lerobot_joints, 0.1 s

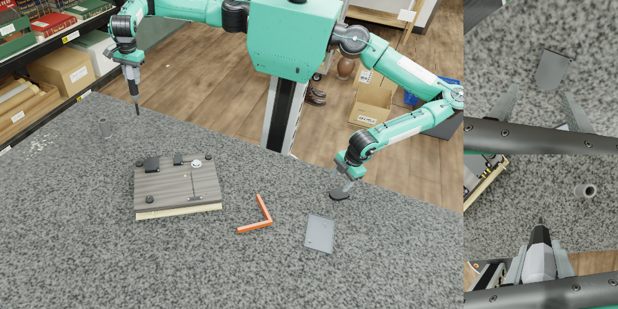R joints 81 82 -73 110 92 -97 22, 481 -494 1062, 1 1 -100, 9 -100 0, 32. L joints 34 74 -58 121 71 -74 4, 419 366 838, 0 -10 -100, 64 77 -8, 63. Torso joints 665. Base. Camera 1359 272 1751, -67 -25 -69, -40 91 6
{"right_j1.pos": 81.1, "right_j2.pos": 82.4, "right_j3.pos": -73.1, "right_j4.pos": 109.7, "right_j5.pos": 91.5, "right_j6.pos": -97.3, "right_j7.pos": 22.2, "right_grip.pos": 29, "left_j1.pos": 34.5, "left_j2.pos": 74.1, "left_j3.pos": -57.8, "left_j4.pos": 121.0, "left_j5.pos": 71.1, "left_j6.pos": -74.3, "left_j7.pos": 4.4, "left_grip.pos": 58, "t1.pos": 665.2, "forward.pos": 0.0, "left.pos": 0.0, "turn_left.pos": 0.0}

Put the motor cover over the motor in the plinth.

{"right_j1.pos": 81.0, "right_j2.pos": 83.6, "right_j3.pos": -72.8, "right_j4.pos": 109.5, "right_j5.pos": 91.7, "right_j6.pos": -97.6, "right_j7.pos": 20.9, "right_grip.pos": 20, "left_j1.pos": 33.5, "left_j2.pos": 72.5, "left_j3.pos": -60.4, "left_j4.pos": 120.0, "left_j5.pos": 64.2, "left_j6.pos": -75.7, "left_j7.pos": -1.8, "left_grip.pos": 58, "t1.pos": 665.3, "forward.pos": 0.0, "left.pos": 0.1, "turn_left.pos": 0.0}
